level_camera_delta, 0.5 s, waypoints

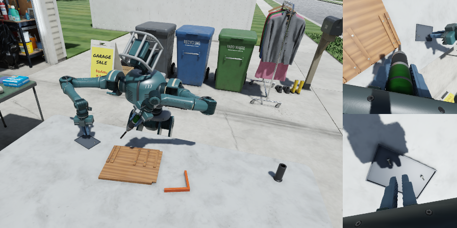R -511 869 1192, 2 100 -1, 100 -2 5, 10. L -177 686 1061, -55 82 15, -57 -50 65, 35. Base. Camera 930, 2 51 86, 100 -4 0

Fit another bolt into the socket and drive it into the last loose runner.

R482522506500496502501 L501500500500500500465 B500500500
